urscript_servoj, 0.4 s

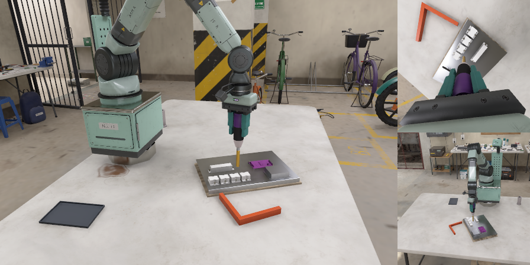R joints 25 37 18 109 -18 36 -67, 453 -114 945, 0 0 -100, -95 31 0, 33. Camera 550 -932 1271, -25 89 -37, 97 26 -2
servoj([0.4282, 0.6532, 0.3167, 1.9070, -0.3182, 0.6256, -1.1625])
rq_move(166)

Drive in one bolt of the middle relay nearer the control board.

servoj([0.4373, 0.6603, 0.2991, 1.9395, -0.3237, 0.5846, -1.1509])
rq_move(253)
